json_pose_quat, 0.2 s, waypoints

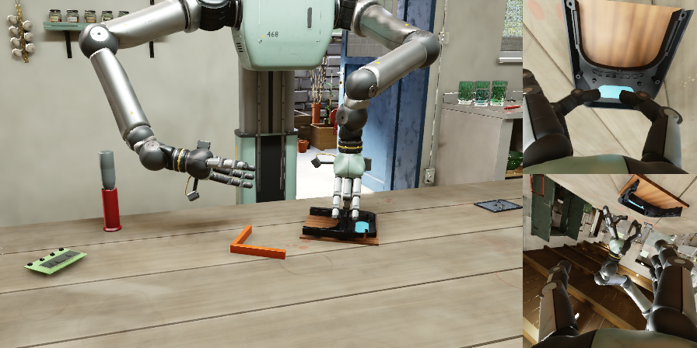R 448 -226 932, 42 90 -14, -84 33 -43, 124, tips 0 -71 146, 23 72 148, 0 71 148, -23 71 147. L 500 31 832, 0 0 -100, -87 49 0, 24, tips 0 22 129, 23 -103 129, 0 -20 130, -23 -102 129. Base. Camera 1482 -482 1211, -93 27 -26, 28 96 0
{"right": {"position": [0.448, -0.226, 0.932], "rotation": [0.619, -0.536, 0.530, 0.220], "gripper": 0.124, "thumb": [0.000, -0.071, 0.146], "index": [0.023, 0.072, 0.148], "middle": [0.000, 0.071, 0.148], "ring": [-0.023, 0.071, 0.147]}, "left": {"position": [0.500, 0.031, 0.832], "rotation": [0.000, -0.503, 0.864, 0.001], "gripper": 0.024, "thumb": [0.000, 0.022, 0.129], "index": [0.023, -0.103, 0.129], "middle": [0.000, -0.020, 0.130], "ring": [-0.023, -0.102, 0.129]}, "base": [0.000, 0.000, 0.000]}

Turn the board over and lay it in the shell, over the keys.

{"right": {"position": [0.460, -0.227, 0.925], "rotation": [0.543, -0.551, 0.594, 0.222], "gripper": 0.118, "thumb": [0.000, -0.067, 0.147], "index": [0.023, 0.070, 0.148], "middle": [0.000, 0.068, 0.148], "ring": [-0.023, 0.069, 0.148]}, "left": {"middle": [0.000, -0.020, 0.131]}}
